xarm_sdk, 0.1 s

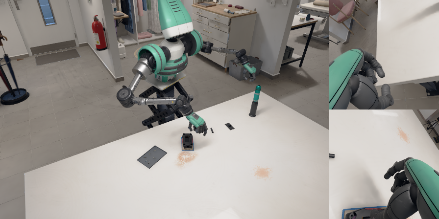R 498 -295 847, -1 -1 -100, 98 22 -1, 45, tips 15 6 121, 15 89 124, 6 44 74, -10 40 66, -21 39 59. L 451 434 860, 0 0 -100, -100 0 0, 6, tips 18 -32 107, 18 -62 108, 6 -44 74, -10 -40 66, -22 -39 59. Base. Camera 1075 -1160 1738, -57 59 -58, 74 68 -4
right.set_servo_cartesian([497.7, -295.2, 846.6, -179.6, 0.3, 102.8])
right.set_gripper_position(400)
right.move_thumb(15.4, 6.1, 121.4)
right.move_index(15.3, 88.8, 124.2)
right.move_middle(5.9, 43.8, 74.1)
right.move_ring(-10.1, 39.8, 66.3)
right.move_little(-21.3, 39.3, 59.5)
left.set_servo_cartesian([451.3, 433.9, 860.2, 179.8, 0.2, -90.0])
left.set_gripper_position(53)
left.move_thumb(17.9, -31.8, 106.8)
left.move_index(18.0, -61.9, 107.9)
left.move_middle(5.8, -43.6, 73.5)
left.move_ring(-9.8, -40.1, 65.9)
left.move_little(-21.6, -39.2, 59.3)
base.move(0.0, 0.0, 0.0)

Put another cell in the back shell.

right.set_servo_cartesian([507.9, -247.9, 842.2, -179.9, 0.0, 115.4])
right.set_gripper_position(265)
right.move_thumb(16.5, 17.1, 106.6)
right.move_index(16.3, 77.7, 107.6)
right.move_middle(6.1, 43.7, 73.8)
right.move_ring(-10.2, 39.9, 67.1)
right.move_little(-21.1, 39.4, 59.4)
left.set_servo_cartesian([451.3, 434.1, 860.1, 179.8, 0.2, -90.0])
left.move_index(17.3, -62.0, 107.8)
left.move_middle(5.7, -43.7, 73.6)
left.move_ring(-9.8, -40.4, 65.7)
left.move_little(-21.5, -39.3, 59.3)
base.move(0.1, 0.2, 0.0)
